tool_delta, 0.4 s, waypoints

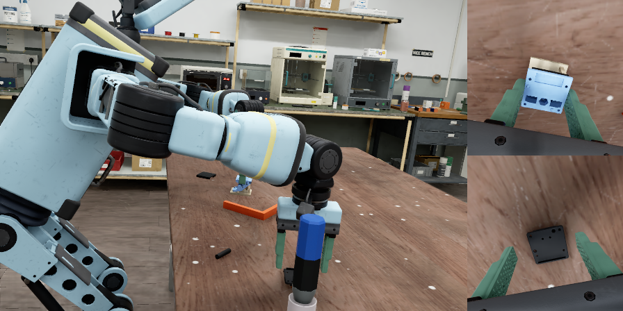R 157 373 727, 0 100 1, -100 0 5, 74. L 58 372 1264, -1 100 0, -12 0 -99, 48. Base. Camera 422, 2 23 97, 100 -7 0

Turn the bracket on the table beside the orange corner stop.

L500499495500500497487
